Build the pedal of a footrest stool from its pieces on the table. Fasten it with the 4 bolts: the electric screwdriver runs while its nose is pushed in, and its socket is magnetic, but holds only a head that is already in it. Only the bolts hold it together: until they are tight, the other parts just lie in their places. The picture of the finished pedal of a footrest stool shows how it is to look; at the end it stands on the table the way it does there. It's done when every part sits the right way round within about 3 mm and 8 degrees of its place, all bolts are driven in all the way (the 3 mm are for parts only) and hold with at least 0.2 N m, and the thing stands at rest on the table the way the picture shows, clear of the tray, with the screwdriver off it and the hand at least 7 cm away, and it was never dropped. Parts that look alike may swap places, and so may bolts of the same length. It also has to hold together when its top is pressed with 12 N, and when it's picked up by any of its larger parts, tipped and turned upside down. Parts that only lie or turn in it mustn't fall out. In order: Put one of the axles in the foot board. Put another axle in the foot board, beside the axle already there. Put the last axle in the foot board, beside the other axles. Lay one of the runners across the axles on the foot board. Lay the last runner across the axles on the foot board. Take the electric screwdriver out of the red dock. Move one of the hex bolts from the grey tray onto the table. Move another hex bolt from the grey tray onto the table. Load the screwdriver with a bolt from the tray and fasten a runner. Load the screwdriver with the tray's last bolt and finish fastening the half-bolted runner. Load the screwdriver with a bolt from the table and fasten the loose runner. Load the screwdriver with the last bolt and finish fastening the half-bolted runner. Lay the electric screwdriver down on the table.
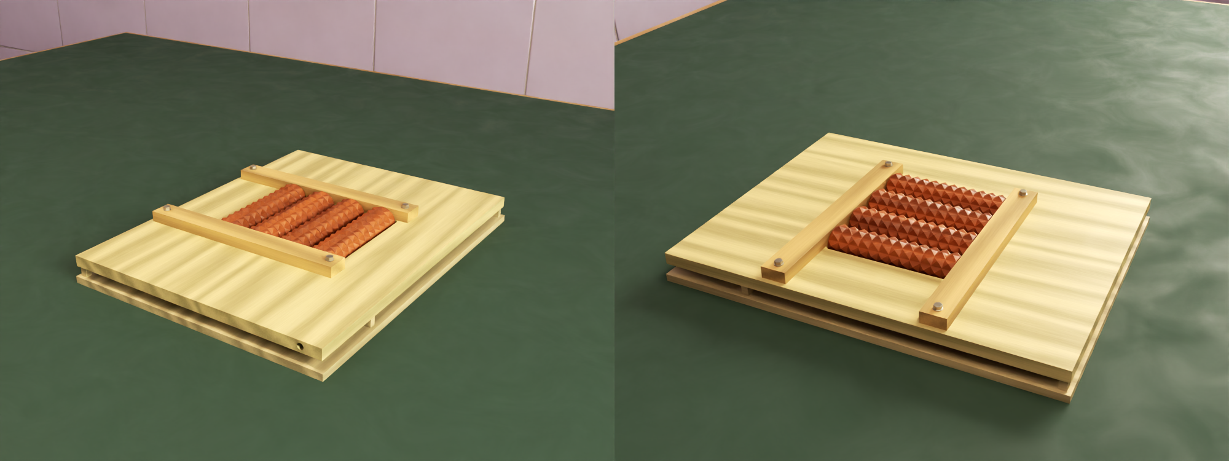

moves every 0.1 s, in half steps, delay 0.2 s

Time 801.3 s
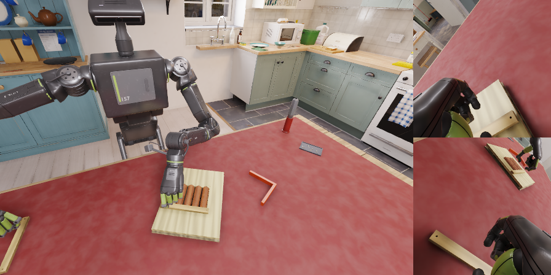C536 R343658328501600501594499534022t517522606i517573608m506544574r490540566l479539560e311586385 L471653360501600498510502600022t516479607i517428608m506456574r490460566l479461559e507631449

hold
hold
hold
hold
hold
hold
hold
hold
hold
hold
R502498502
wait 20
Rt500502500i500498500
R500504512i500497499
R500514522t500507499i501493498m500500498r500500498l500500498
R499524535498500500500t501511497i502490496m500500497r500500497
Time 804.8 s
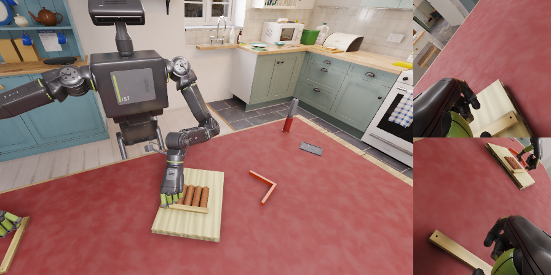C536 R343658328500600501594499534022t517522606i517573608m506544574r490540566l479539560e311586385 L471653360501600498510502600022t516479607i517428608m506456574r490460566l479461559e507631449

R500530541t500499500i500501501m500500501r500500501l500499500
R498532538i499505502r500500502l500500501
R498530532
R498526522l500500501
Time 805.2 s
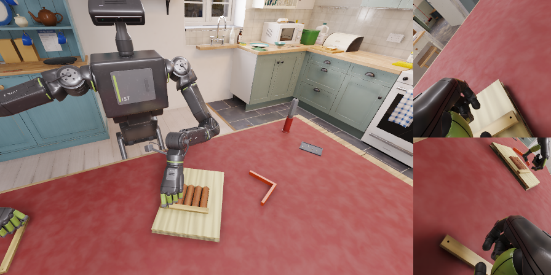C536 R343663335500600500594500534010t517530605i518564605m506544572r490540564l479539558e308584389 L471653360501600498510502600022t516479607i517428608m506456574r490460566l479461559e507631449

R498522510
R499516504
R501508504
R499502504
